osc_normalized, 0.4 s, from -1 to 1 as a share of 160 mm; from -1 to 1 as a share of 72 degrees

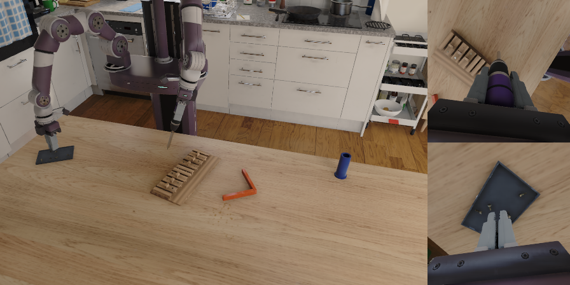R 456 -330 50, 7 0 -100, 28 96 2, 8. L 366 213 228, 12 -30 -95, -96 -26 -4, 36. Base. Camera 1397 602 876, -79 -19 -58, -23 97 0

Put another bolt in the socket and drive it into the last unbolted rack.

[-0.001, -0.076, -0.061, -0.004, 0.001, 0.010, 0.81, -0.094, 0.234, 0.020, 0.094, 0.081, 0.195, 0.45, 0.000, 0.000, 0.000]
